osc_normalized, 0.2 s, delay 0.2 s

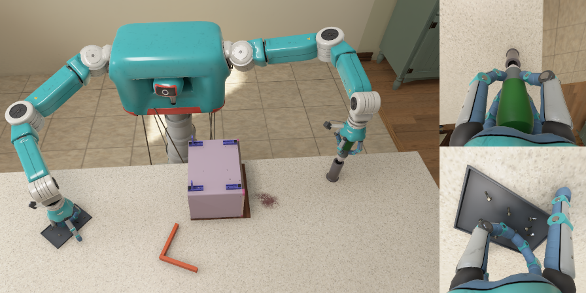R 540 -361 10, 0 2 -100, -60 80 2, 0, tips 0 -5 110, 85 0 118, 0 6 111, -83 0 118. L 391 618 177, 0 1 -100, -81 -59 0, 30, tips 0 24 122, 22 0 123, 0 -19 122, -22 0 123. Base. Camera 1139 148 1088, -65 2 -76, 5 100 -1

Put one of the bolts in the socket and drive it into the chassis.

[-0.016, 0.074, 0.090, 0.124, 0.039, -0.284, 0.99, 0.000, 0.000, 0.000, 0.000, 0.000, 0.000, 0.000, 0.000, 0.000, 0.007, 0.000, 0.005, 0.006, -0.029, 0.274, -0.048, -0.017, -0.018, 0.77, 0.000, 0.000, 0.000, 0.000, 0.000, 0.000, 0.000, 0.000, 0.000, 0.000, 0.000, 0.000, 0.000, 0.000, 0.000]
